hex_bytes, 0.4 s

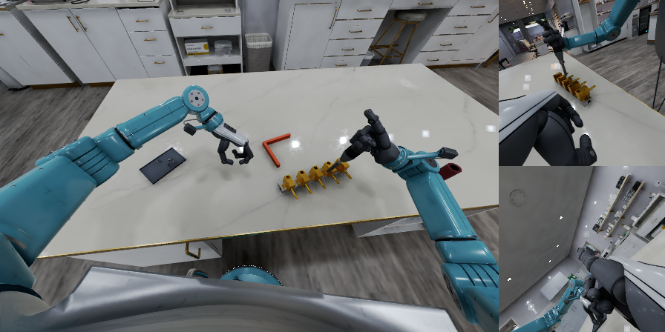R 251 298 271, -88 -24 -42, -39 -17 91, 0, tips 64 96 79, 22 32 66, 5 29 64. L -42 441 310, 0 91 -42, -100 -2 -6, 7, tips 17 -31 107, 18 -63 107, 6 -43 74. Base. Camera 534, 0 82 57, 100 0 0

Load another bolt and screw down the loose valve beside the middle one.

7947FA7EB800800800FFF800800800800800800800800800800800800800800800ED0800800800800800800800800800800800800
